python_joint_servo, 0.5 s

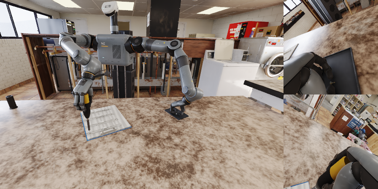R joints 93 16 -90 56 -116 59 -107, 659 117 935, 4 2 -100, 100 -3 4, 27, tips 17 27 123, 26 71 125, 6 70 124, -14 42 56. L joints 36 89 -81 70 142 -75 -143, 306 566 762, 0 0 -100, 33 94 0, 5, tips 17 -31 107, 25 -61 109, 6 -44 75, -13 -40 67. Torso joints 665. Base. Camera 1150 526 1245, -90 -23 -38, -26 97 2
right.servo_j([1.619, 0.284, -1.573, 0.975, -2.025, 1.030, -1.871])
right.gripper.move(0.027)
right.move_thumb(0.017, 0.027, 0.123)
right.move_index(0.026, 0.071, 0.125)
right.move_middle(0.006, 0.070, 0.124)
right.move_ring(-0.014, 0.042, 0.056)
left.servo_j([0.627, 1.548, -1.415, 1.216, 2.480, -1.304, -2.502])
left.gripper.move(0.005)
left.move_thumb(0.017, -0.031, 0.107)
left.move_index(0.025, -0.061, 0.109)
left.move_middle(0.006, -0.044, 0.075)
left.move_ring(-0.013, -0.040, 0.067)
torso.move(0.665)
base.move(0.000, 0.000, 0.000)

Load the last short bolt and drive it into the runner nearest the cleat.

right.servo_j([1.622, 0.287, -1.573, 0.979, -2.025, 1.032, -1.869])
right.gripper.move(0.011)
right.move_thumb(0.021, 0.060, 0.110)
right.move_index(0.026, 0.053, 0.120)
right.move_middle(0.005, 0.053, 0.117)
right.move_ring(-0.013, 0.042, 0.056)
left.servo_j([0.627, 1.548, -1.415, 1.217, 2.481, -1.303, -2.503])
left.gripper.move(0.000)
left.move_thumb(0.017, -0.036, 0.107)
left.move_index(0.024, -0.056, 0.109)
left.move_ring(-0.013, -0.040, 0.066)
